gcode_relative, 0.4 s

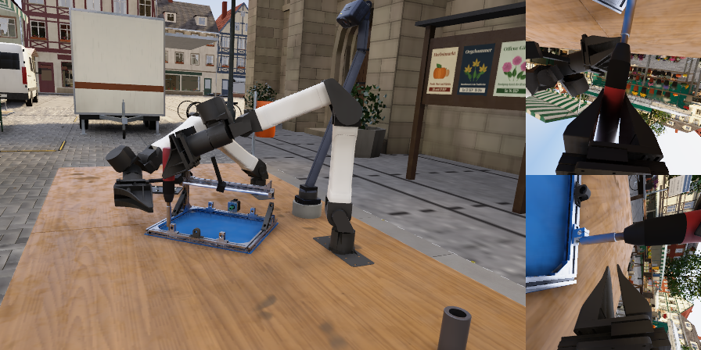R 527 66 82, 7 95 -31, 3 31 95, 13. L 483 89 179, 81 -41 -42, 45 89 0, 31. Camera 655 1112 408, -39 -90 -21, -92 39 5

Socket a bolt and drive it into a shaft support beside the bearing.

T2 G91 G1 X0.5 Y-0.1 Z-1.6 A0.0 B0.0 C0.0 S21.1
